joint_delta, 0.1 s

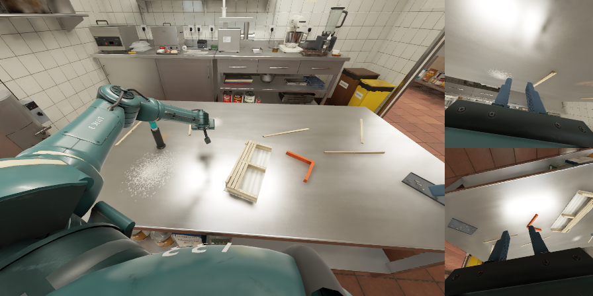R joints 96 75 -79 118 92 -80 19, 447 -296 280, 38 18 -91, -43 90 0, 40. L joints 90 41 -126 65 47 -41 -88, 673 431 69, 62 38 -68, -52 85 0, 30. Torso joints 361. Base. Head 26 42. Camera 104 37 536, 66 33 -67, 44 -90 0

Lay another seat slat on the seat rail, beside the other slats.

L500501500499501501499500 E499500
